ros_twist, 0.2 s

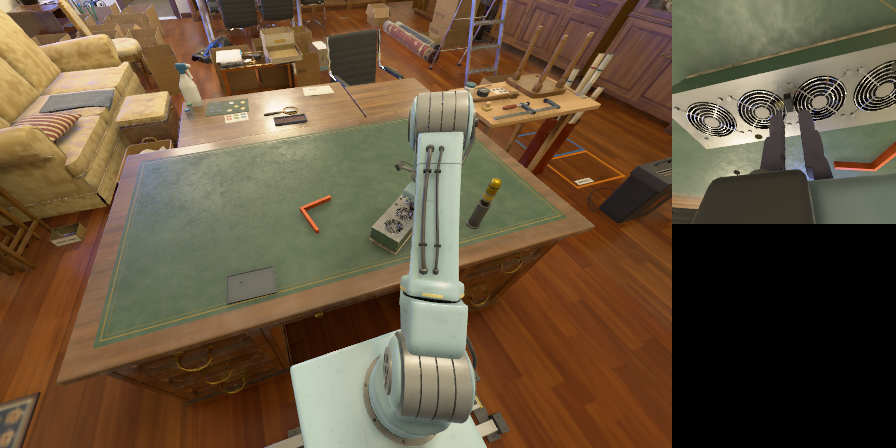R 562 -294 873, 0 1 -100, -56 83 1, 14. Base. Camera 13 161 1523, 62 -20 -76, -30 -95 0

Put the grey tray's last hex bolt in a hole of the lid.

twist: {linear: {x: 0.000, y: 0.001, z: 0.038}, angular: {x: 0.00, y: 0.00, z: 0.00}}
gripper: {position: 0.014}
cmd_vel: {linear: {x: 0.000, y: 0.000}, angular: {z: 0.00}}
